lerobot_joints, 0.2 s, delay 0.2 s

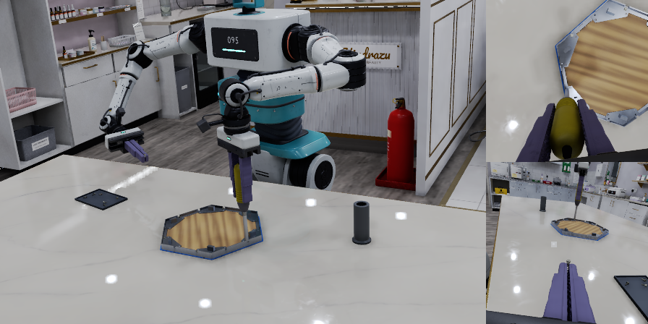R joints 46 75 -94 86 -1 62 -136, 364 -250 79, 17 96 -24, 99 -17 0, 2. L joints 82 57 -85 87 86 -88 -165, 503 358 141, 0 1 -100, -25 -97 -1, 34. Torso joints 370. Base. Camera 1464 1359 721, -66 -68 -34, -70 71 -7
{"right_j1.pos": 45.9, "right_j2.pos": 74.7, "right_j3.pos": -94.0, "right_j4.pos": 85.8, "right_j5.pos": -1.2, "right_j6.pos": 62.2, "right_j7.pos": -136.1, "right_grip.pos": 1, "left_j1.pos": 82.5, "left_j2.pos": 56.9, "left_j3.pos": -85.4, "left_j4.pos": 87.2, "left_j5.pos": 85.8, "left_j6.pos": -88.3, "left_j7.pos": -164.6, "left_grip.pos": 26, "t1.pos": 369.8, "forward.pos": 0.0, "left.pos": 0.0, "turn_left.pos": 0.0}

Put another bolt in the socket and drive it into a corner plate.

{"right_j1.pos": 46.0, "right_j2.pos": 74.7, "right_j3.pos": -94.1, "right_j4.pos": 85.8, "right_j5.pos": -1.2, "right_j6.pos": 62.2, "right_j7.pos": -136.1, "right_grip.pos": 0, "left_j1.pos": 81.7, "left_j2.pos": 57.0, "left_j3.pos": -84.3, "left_j4.pos": 87.0, "left_j5.pos": 85.8, "left_j6.pos": -88.6, "left_j7.pos": -147.3, "left_grip.pos": 19, "t1.pos": 369.8, "forward.pos": 0.1, "left.pos": 0.0, "turn_left.pos": 0.0}
